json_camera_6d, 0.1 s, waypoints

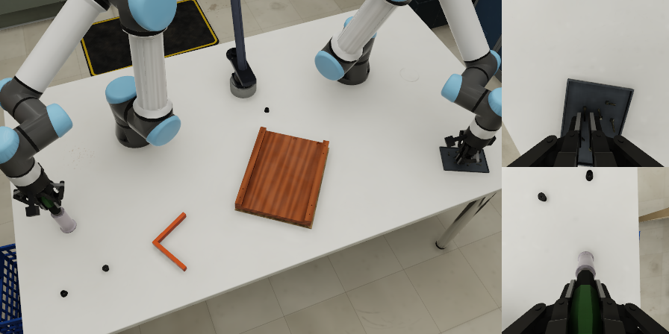R -561 99 1222, 1 55 84, -98 18 -11, 28. L 699 -32 1451, 0 54 84, -9 -84 54, 9. Camera 1228, 0 -55 -83
{"right": {"position": [-0.561, 0.099, 1.222], "rotation": [0.210, 0.817, -0.537, -0.978, 0.182, -0.106], "gripper": 0.028}, "left": {"position": [0.699, -0.032, 1.451], "rotation": [-0.996, 0.074, -0.051, -0.090, -0.835, 0.542], "gripper": 0.009}}

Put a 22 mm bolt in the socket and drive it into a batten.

{"right": {"position": [-0.561, 0.099, 1.222], "rotation": [0.209, 0.820, -0.533, -0.978, 0.178, -0.111], "gripper": 0.000}, "left": {"position": [0.698, -0.030, 1.452], "rotation": [-0.996, 0.074, -0.050, -0.090, -0.835, 0.543], "gripper": 0.010}}
